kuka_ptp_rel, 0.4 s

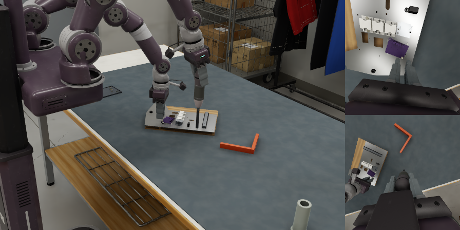R joints 11 23 12 113 0 16 1, 465 -266 303, 26 -5 -97, -19 -98 0, 36. L joints -25 59 44 43 0 33 158, 477 -8 56, -1 0 -100, -73 -68 1, 16. Torso joints 814. Base. Camera -431 -1282 845, 54 71 -45, 80 -60 2

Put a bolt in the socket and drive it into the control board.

R: GRIP(26.7)
L: PTP_REL {A1 -0.07, A2 1.71, A3 -0.57, A4 -0.90, A5 -0.19, A6 0.04, A7 0.58}
L: GRIP(19.4)
